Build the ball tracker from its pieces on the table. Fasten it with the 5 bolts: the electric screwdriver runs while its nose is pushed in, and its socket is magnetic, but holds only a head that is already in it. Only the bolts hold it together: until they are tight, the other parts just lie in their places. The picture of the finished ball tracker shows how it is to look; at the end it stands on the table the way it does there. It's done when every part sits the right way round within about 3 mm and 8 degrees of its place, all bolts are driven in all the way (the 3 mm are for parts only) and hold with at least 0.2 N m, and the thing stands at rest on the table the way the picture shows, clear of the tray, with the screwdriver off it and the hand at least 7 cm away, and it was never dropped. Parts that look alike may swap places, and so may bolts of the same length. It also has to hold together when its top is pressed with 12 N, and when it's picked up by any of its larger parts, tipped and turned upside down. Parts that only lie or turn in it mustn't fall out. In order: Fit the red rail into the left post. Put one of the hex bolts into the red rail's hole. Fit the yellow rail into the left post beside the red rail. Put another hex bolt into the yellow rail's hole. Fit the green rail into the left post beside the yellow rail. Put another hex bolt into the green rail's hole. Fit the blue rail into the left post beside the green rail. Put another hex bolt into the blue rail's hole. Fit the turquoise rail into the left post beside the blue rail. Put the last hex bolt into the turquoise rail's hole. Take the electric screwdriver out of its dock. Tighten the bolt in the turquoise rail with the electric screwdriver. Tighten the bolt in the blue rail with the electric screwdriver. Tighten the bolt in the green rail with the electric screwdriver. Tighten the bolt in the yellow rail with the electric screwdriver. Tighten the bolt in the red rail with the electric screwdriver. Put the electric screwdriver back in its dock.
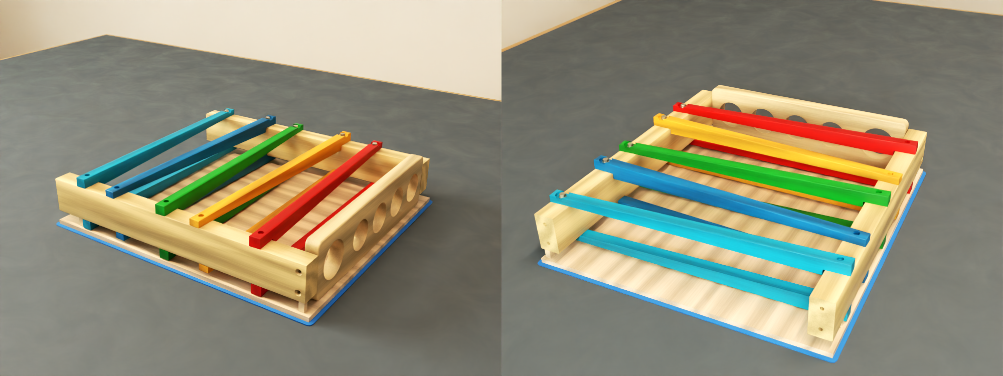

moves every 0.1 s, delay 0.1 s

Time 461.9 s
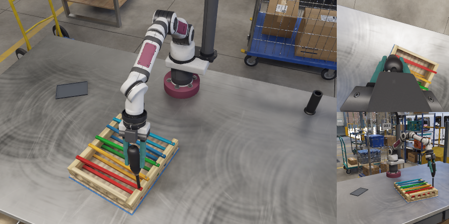C547 R468697375493594468403501524035

hold
hold
R500503500
hold
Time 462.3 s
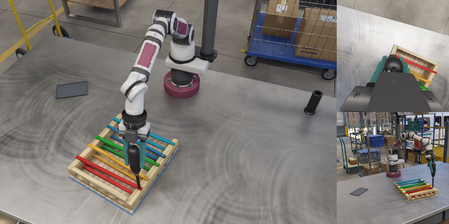C547 R468697375493594468403501524035

R500504500
hold
hold
hold
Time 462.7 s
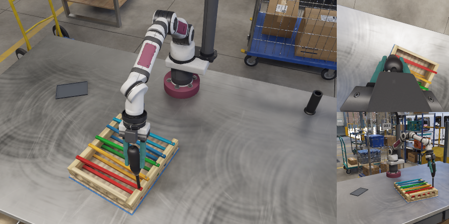C547 R468697375493594468403501524035

hold
hold
R500504500
hold
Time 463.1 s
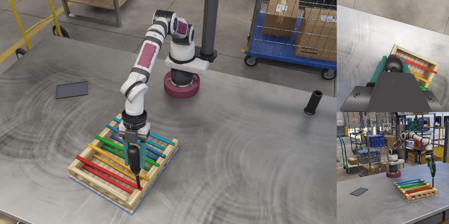C547 R468697375493594468403501524035

hold
hold
hold
hold
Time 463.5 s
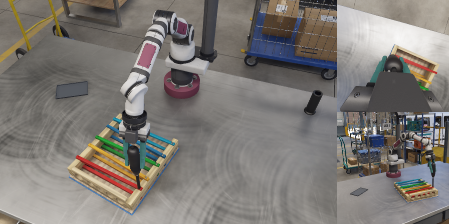C547 R468698375493594468403501524035

R500504500
hold
hold
hold
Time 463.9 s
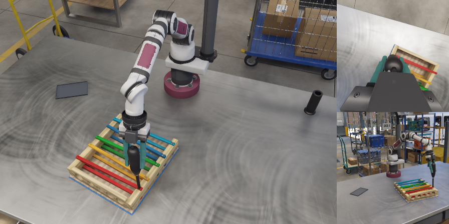C547 R468698375493594467403501524035

hold
hold
hold
hold
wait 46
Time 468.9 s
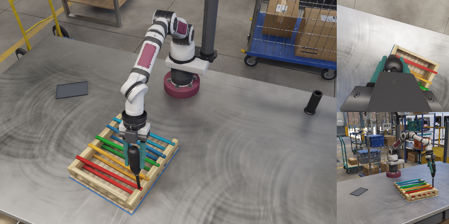C547 R468698375493594467403501524035

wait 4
R500501500
R500499500
R500496500
R501492500
R503486499
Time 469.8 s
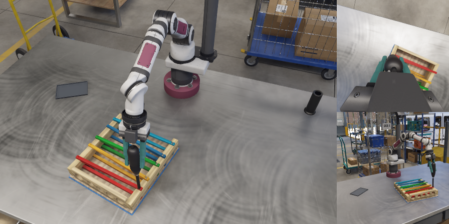C547 R468697375493594468403501524035

R507484498500498500500
R517485496500496500500
R527486494500495500500
R538488493500493500500
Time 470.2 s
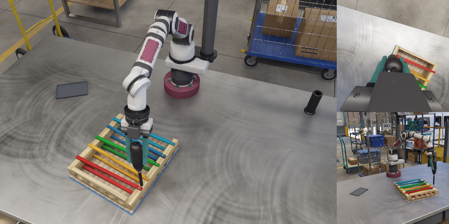C547 R472691374494594468402501521035

R548489493500491500500
R552490494499491500500
R553490495500490499500
R554491497500490499500
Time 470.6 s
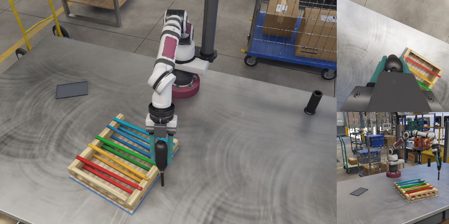C547 R492687371497594467400500510035

R554492499500490499500
R553493500500490499500
R552494502500490499500
R551494505500490500500
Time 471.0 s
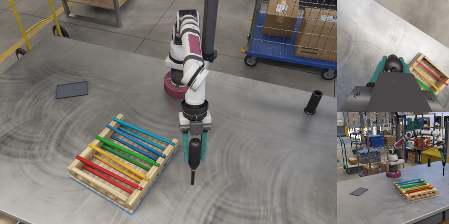C547 R516683370503595468400501495035

R550494508500490500500
R550494510500490499500
R551494511500490499500
R551496514500490500500
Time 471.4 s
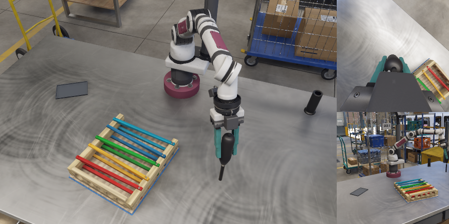C547 R538681373507595468402501480035

R551498517500489500500
R550498519500490499500
R550498521501490499500
R549497523501490499500
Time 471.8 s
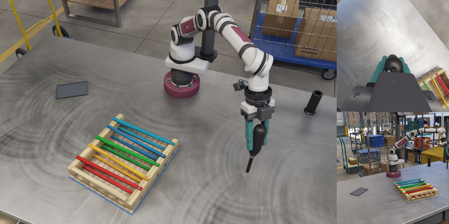C547 R561680379512595470406500465035

R547496524500490500500
R545496525500490500500
R545497527500490499500
R545497529501490499500
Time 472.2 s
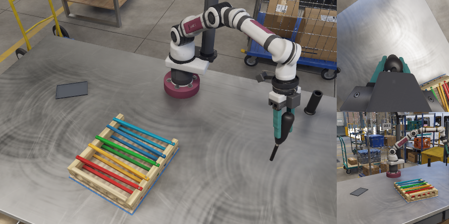C547 R582679389516595472413500451035

R544497530501490500500
R543498532500489500500
R542498535500489499500
R540497536501490499500
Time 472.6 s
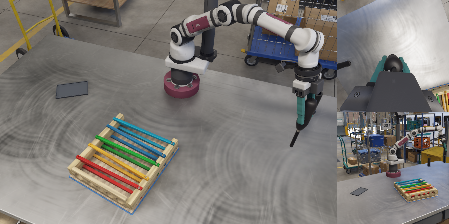C547 R602678402520595475422500438035

R538496537501490500500
R536495539500490500500
R534496540500490499500
R531498541501490499500
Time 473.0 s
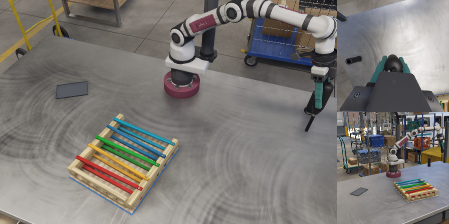C547 R619677418523595479432500427035

R530500542501490500500
R529501544500490500500
R527502546500489500500
R525502547501489500500
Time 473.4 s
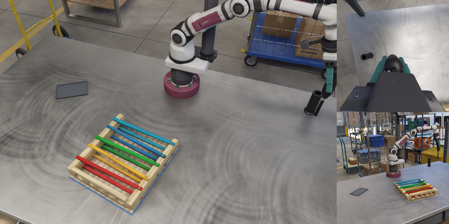C547 R633677437526595483444500417035

R522502546501490500500
R519502544501491500500
R516503542501492500500
R514505537500493499500
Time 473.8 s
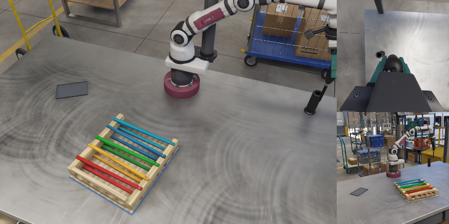C547 R644679457528595487457501410035

R512508529500494499500
R508513520501495500500
R504519513
R501526508500499500500
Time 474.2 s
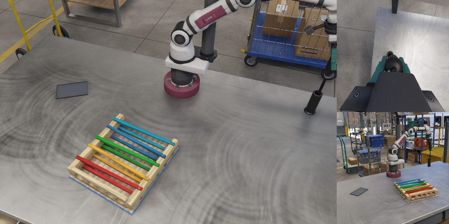C547 R649683470529595490466501406035

R500531503
R499532501
R499531500
R499527499
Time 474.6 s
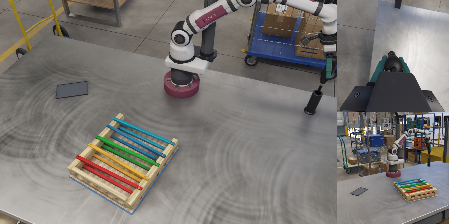C547 R650696472530595491467501406035

R499523499
R499517500
R500512500
R500509499
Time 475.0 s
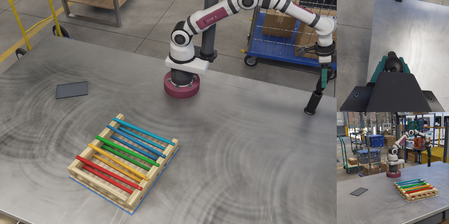C547 R649707472530595491467501406035

R500506499
R500503500
R499501500
hold
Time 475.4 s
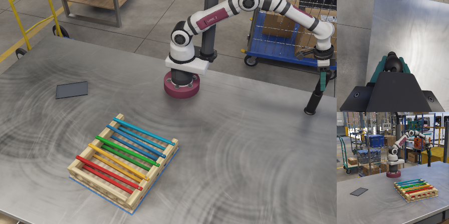C547 R650710472530595491467501406035

hold
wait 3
R499501500500500501514
R499501500500500501513
hold
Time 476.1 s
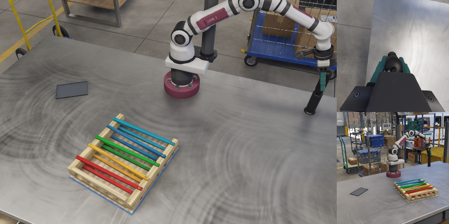C547 R650711472530595491467501406038

R499500500500500500500
hold
R498498501
R494496503500500500509
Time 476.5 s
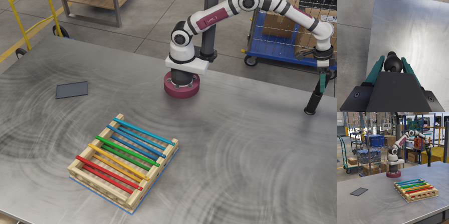C547 R649711472530595491467501406048

R488492504
R483488505500500500515
R479486506
R478485507500500501503
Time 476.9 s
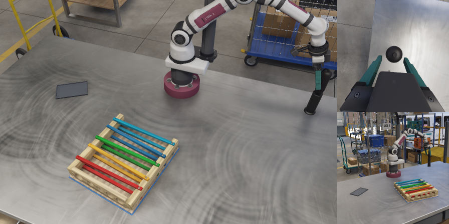C547 R643706474531595491467501406063

R482488506
R488493504
R494497502
hold
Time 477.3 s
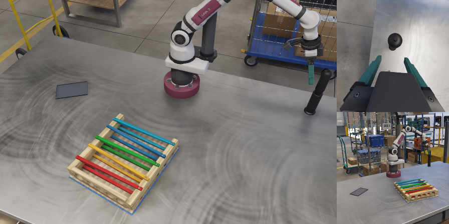C547 R637702476530595491467501406066

hold
hold
hold
hold
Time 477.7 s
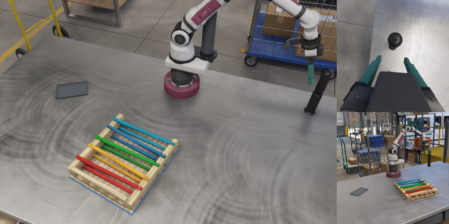C547 R637702476530595491467501406066

hold
hold
hold
hold
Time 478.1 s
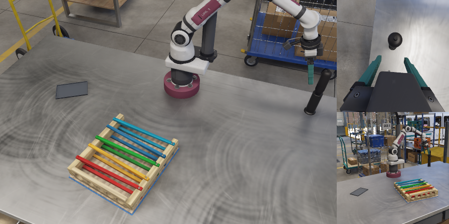C547 R637702476530595491467501406066

done
